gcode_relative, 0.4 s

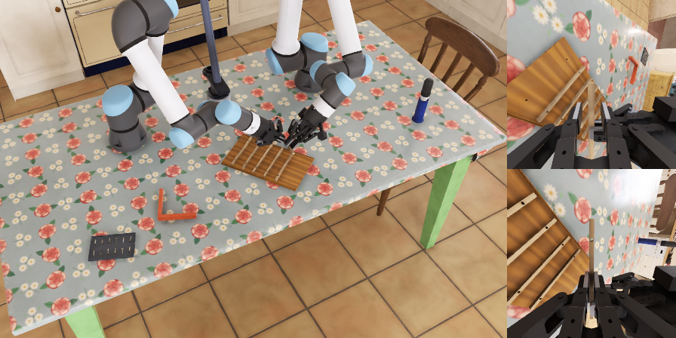R 437 64 891, 0 71 -71, -1 71 71, 5. L 478 96 892, 1 -71 -71, 0 -71 71, 28. Camera 1603 -565 2151, -62 28 -73, 42 91 -1

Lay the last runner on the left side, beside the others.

T1 G91 G1 X0.0 Y0.0 Z0.0 A0.0 B0.0 C0.0 S0.0
T2 G91 G1 X-0.8 Y15.9 Z13.7 A0.3 B-0.1 C-0.2 S27.9
